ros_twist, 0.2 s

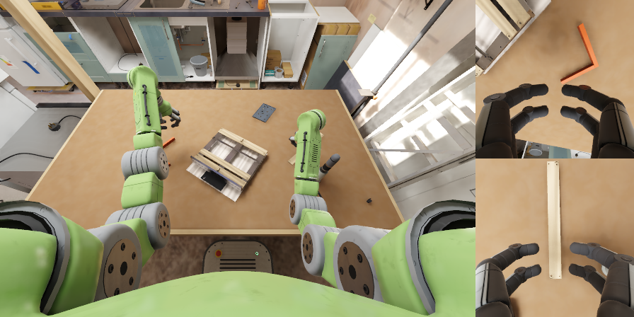R 585 -328 839, 24 -26 -94, -74 -67 0, 42, tips 18 -29 131, 18 29 130, -18 29 131, -18 -29 131. L 652 326 925, 12 2 -99, -28 96 -2, 17, tips 18 17 131, 18 -17 131, -18 -17 131, -18 17 131. Base. Head 0 58. Camera 103 1 1505, 53 0 -85, 0 -100 0

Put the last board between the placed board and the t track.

right_twist: {linear: {x: 0.106, y: -0.108, z: -0.044}, angular: {x: 0.26, y: 0.28, z: 0.00}}
right_gripper: {position: 0.042}
right_thumb: {thumb_x: 0.000, thumb_y: 0.000, thumb_z: 0.000}
right_index: {index_x: 0.000, index_y: 0.000, index_z: 0.000}
right_middle: {middle_x: 0.000, middle_y: 0.000, middle_z: 0.000}
right_ring: {ring_x: 0.000, ring_y: 0.000, ring_z: 0.000}
left_twist: {linear: {x: 0.000, y: 0.000, z: 0.000}, angular: {x: 0.00, y: 0.00, z: 0.00}}
left_gripper: {position: 0.018}
left_thumb: {thumb_x: 0.000, thumb_y: 0.000, thumb_z: 0.000}
left_index: {index_x: 0.000, index_y: 0.000, index_z: 0.000}
left_middle: {middle_x: 0.000, middle_y: 0.000, middle_z: 0.000}
left_ring: {ring_x: 0.000, ring_y: 0.000, ring_z: 0.000}
cmd_vel: {linear: {x: 0.000, y: 0.000}, angular: {z: 0.00}}
head: {pan: 0.00, tilt: 0.00}
